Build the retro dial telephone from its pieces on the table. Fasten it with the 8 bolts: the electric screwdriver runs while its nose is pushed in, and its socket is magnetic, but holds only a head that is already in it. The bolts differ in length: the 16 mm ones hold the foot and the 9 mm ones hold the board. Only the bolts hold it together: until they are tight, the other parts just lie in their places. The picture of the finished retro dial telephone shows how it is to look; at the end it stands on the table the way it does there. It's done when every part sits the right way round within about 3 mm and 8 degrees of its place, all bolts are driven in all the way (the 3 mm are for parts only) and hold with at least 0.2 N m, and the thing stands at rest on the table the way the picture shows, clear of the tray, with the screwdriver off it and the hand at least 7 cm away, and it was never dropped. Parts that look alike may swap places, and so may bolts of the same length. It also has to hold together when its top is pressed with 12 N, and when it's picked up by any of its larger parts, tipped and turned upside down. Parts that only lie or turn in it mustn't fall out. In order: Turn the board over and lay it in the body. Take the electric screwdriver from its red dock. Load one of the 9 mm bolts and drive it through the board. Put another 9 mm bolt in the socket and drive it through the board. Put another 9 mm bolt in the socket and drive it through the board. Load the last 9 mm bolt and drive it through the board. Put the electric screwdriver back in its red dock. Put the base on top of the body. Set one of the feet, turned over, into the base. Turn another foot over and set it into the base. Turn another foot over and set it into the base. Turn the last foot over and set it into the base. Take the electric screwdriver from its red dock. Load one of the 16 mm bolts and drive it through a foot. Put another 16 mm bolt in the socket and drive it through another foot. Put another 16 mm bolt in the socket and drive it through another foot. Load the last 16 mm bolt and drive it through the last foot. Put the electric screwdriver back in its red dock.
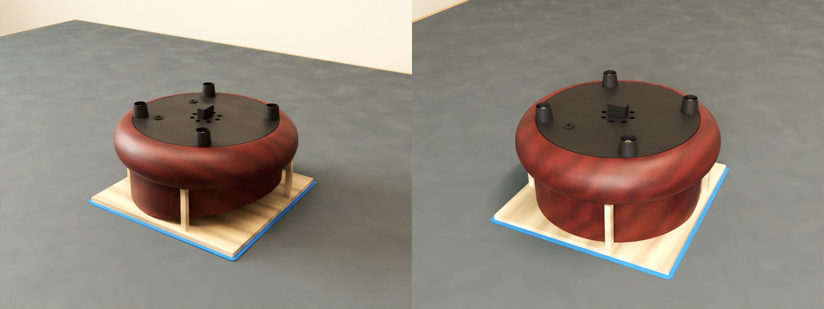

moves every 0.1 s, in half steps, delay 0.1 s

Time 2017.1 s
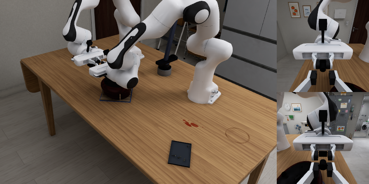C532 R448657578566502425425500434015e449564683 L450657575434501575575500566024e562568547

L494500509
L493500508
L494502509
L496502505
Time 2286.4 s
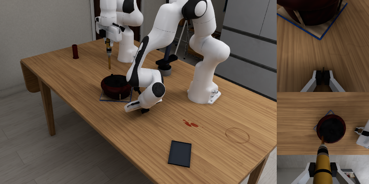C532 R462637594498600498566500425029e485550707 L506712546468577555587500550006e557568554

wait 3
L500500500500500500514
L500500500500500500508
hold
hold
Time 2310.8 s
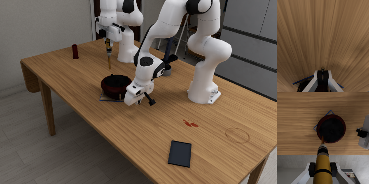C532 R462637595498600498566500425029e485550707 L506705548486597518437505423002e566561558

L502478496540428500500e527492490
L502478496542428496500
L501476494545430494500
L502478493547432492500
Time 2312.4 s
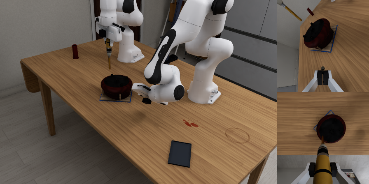C532 R462637595498600498566500425029e485550707 L509686542441545567577557530002e582559547

L501476494569474468500
L499476498569478468500
L494480505558484474500
L490484510540490483500
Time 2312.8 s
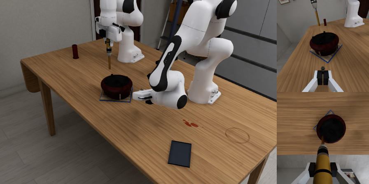C532 R462637595498600498566500425029e485550707 L509681542436525573577513563002e583561541

L486490515521496492500
L485498516508498497500e499504496
L484504519
L484504519
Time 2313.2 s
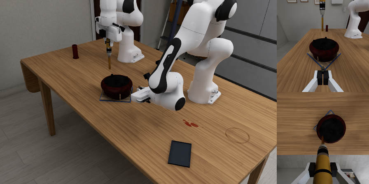C532 R462637594498600498566500425029e485550707 L506680545435519574575500566002e583563539

R512494486 L488502514
R528488467 L495502506
R546478448
R558472434
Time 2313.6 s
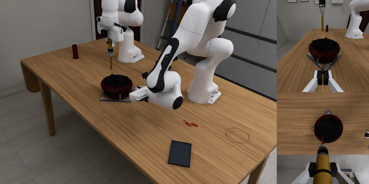C532 R466636590498600498566500425029e485550705 L504680547435519574575500566002e582563539

R567468425
R568470424
R568470424
R569474421
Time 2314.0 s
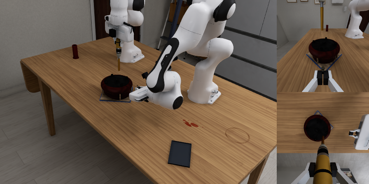C532 R479630575498600499565500424029e482552694 L504681547435519574575500566002e582563539

R569478418
R570486420
R567496422
R562508429
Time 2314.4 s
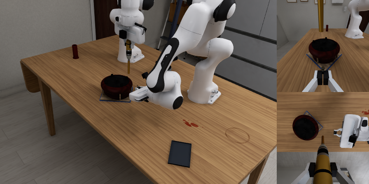C532 R494626558498600499565500424029e479558678 L504681547435519574575500566002e582563539

R548518444
R534524462
R516526481
R505524494
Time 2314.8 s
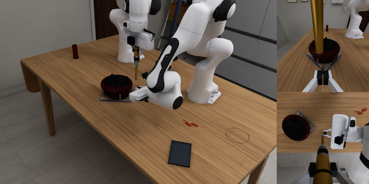C532 R503630547498600498566500425029e480567665 L504681547435519574575500566002e582563539

R499522498
R500520500
R498516501
R500504500
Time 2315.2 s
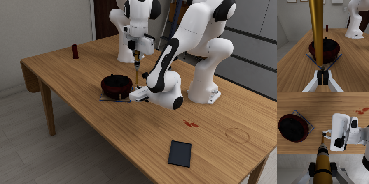C532 R503635547498600498566500425029e480568664 L504681547435519574575500566002e582563539

hold
hold
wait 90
R500500500
R501502502
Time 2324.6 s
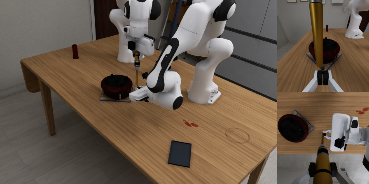C532 R503635547498600498566500425029e480568664 L504681547435519574575500566002e582563539

R502504503
R504504502
R504504502
R504506502
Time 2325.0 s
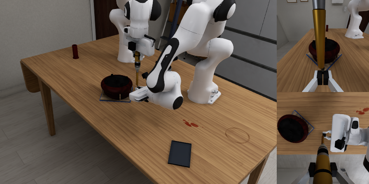C532 R504636547498600498566500425029e480567664 L504681547435519574575500566002e582563539

R504506502
hold
R500498500
hold
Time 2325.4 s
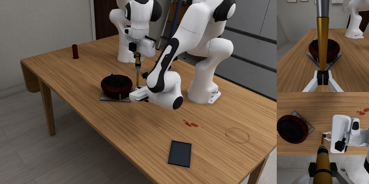C532 R504637547498600498566500425029e480567664 L504681547435519574575500566002e582563539

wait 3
R500502500
R500508500
R500514500
R500516500
R498514501
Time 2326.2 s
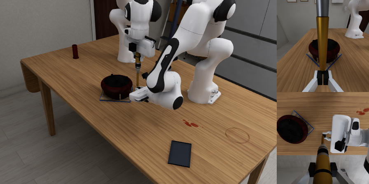C532 R504638547498600498566500425029e480568664 L504681547435519574575500566002e582563539

R498512501
hold
hold
R501512502
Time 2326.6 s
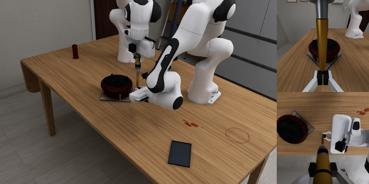C532 R504638547498600498566499425029e480568664 L504681547435519574575500566002e582563539

L500496500
R498512501
hold
R498512501
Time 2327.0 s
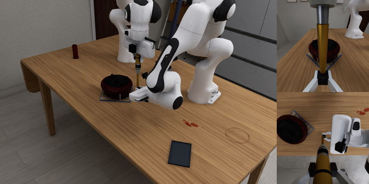C532 R504639547498600497566499425029e480568664 L504681547435519574575500566001e582563539

hold
hold
R498510501
hold
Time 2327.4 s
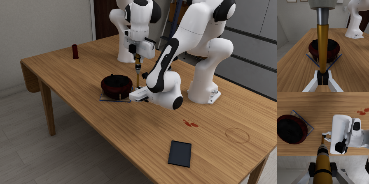C532 R504639547498600498566499425029e480568664 L504681547435519574575500566001e582563539

hold
hold
Re509500498
hold
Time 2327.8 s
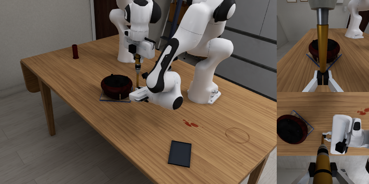C532 R504639547498600498566500425029e480568664 L504681547435519574575500566002e582563539

R501504502
R501502502
hold
R500506500
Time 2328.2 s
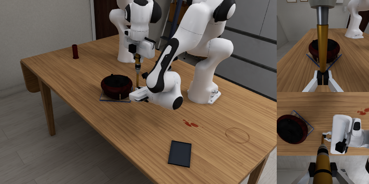C532 R504639547498600498566500425029e481567664 L504681547435519574575500566001e582563539

hold
hold
hold
hold
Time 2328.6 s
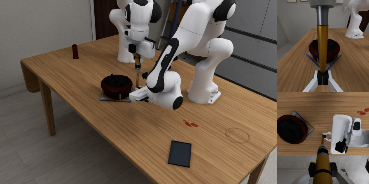C532 R504639547498600498566500425029e481568664 L504681547435519574575500566001e582563539

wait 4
L500498500500500500517
hold
hold
hold
